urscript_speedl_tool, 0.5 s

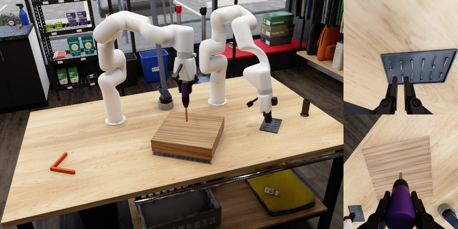R 26 622 1358, -4 100 -8, -87 0 50, 36. L 470 880 1478, 17 98 -10, 52 0 86, 11. Camera 946, -3 49 87, 100 6 0

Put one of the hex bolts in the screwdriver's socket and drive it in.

speedl(in_tool([0.000, 0.000, 0.000, 0.00, 0.00, 0.00]), a=5) # right
rq_move(255) # right
speedl(in_tool([0.003, 0.001, 0.014, 0.00, 0.00, 0.01]), a=5) # left
rq_move(229) # left
